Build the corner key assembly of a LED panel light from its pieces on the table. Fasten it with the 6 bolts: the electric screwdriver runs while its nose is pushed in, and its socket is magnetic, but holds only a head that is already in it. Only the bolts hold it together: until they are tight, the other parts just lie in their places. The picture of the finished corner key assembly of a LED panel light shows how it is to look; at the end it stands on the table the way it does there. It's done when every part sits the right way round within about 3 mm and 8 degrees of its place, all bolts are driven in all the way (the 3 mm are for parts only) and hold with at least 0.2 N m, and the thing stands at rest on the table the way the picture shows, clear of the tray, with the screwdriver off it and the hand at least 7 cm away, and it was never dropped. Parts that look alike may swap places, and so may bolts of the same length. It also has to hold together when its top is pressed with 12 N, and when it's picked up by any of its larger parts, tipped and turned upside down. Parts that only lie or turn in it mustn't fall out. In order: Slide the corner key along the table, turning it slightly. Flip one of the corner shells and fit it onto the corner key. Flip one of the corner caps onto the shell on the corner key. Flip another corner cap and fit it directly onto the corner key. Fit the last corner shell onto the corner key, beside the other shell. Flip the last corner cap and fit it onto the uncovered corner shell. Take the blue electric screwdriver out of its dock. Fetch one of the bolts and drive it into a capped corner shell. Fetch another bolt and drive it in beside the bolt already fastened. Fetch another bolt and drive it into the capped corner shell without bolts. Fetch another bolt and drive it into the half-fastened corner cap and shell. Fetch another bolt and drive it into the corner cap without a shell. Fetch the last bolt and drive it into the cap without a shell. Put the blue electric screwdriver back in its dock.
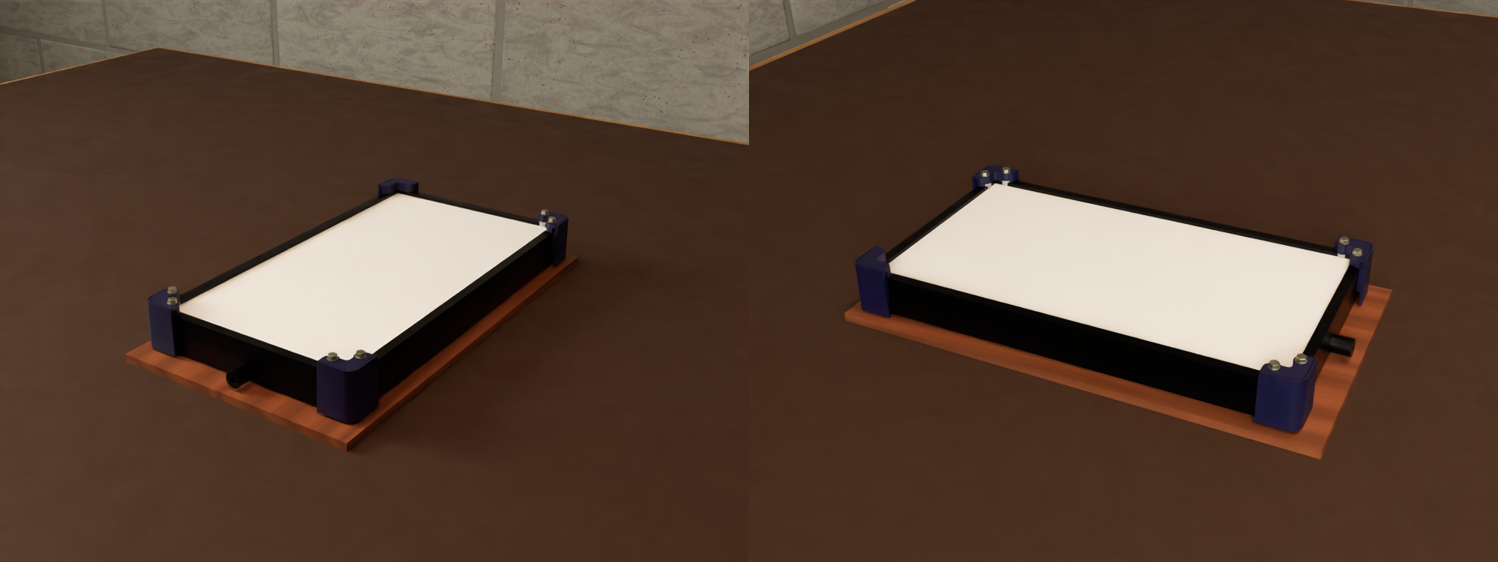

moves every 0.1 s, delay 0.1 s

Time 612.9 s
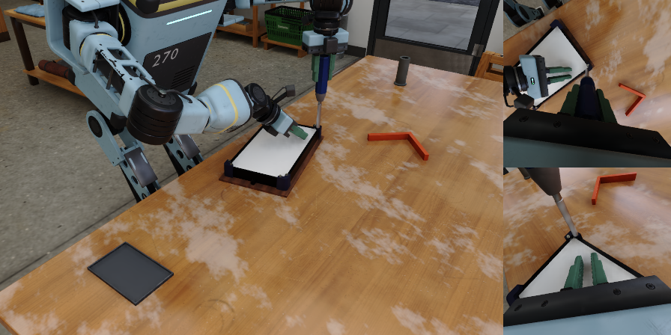C532 R537653528571563531540500408016e450600453 L548616537501600500596499527030e560569612

hold
hold
hold
hold
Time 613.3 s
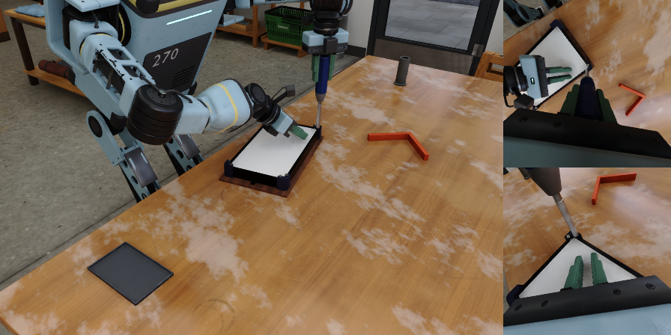C532 R537653528571563531540500408016e450600453 L548616537501600500596499527030e560569612

hold
hold
hold
L500504500
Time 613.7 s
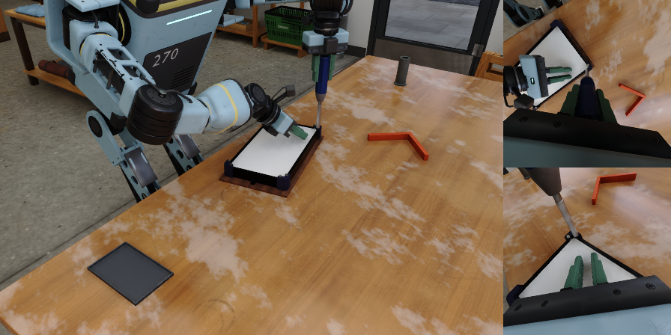C532 R537653528571563531540500408016e450600453 L548616537501600500596500527030e560569612

hold
hold
hold
L501503500
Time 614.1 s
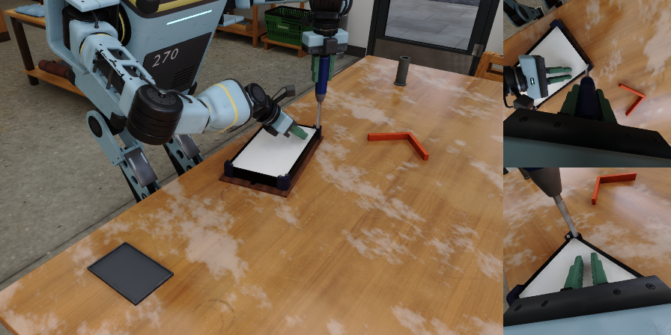C532 R537653528571563531540500408016e450600453 L548616537501600499596499527030e560570612

hold
hold
hold
hold
